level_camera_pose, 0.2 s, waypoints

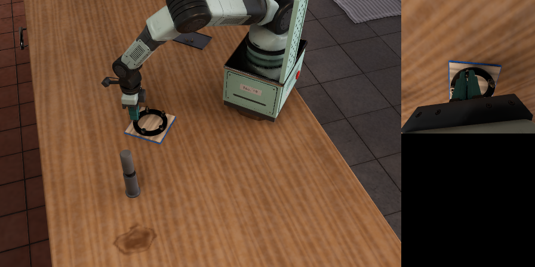R -229 1120 1074, -1 100 -2, 9 2 100, 7. Camera 1928, 0 75 66, 100 0 0
R443780518499600498509502600007

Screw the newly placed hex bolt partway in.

R443780518499600498509502600005
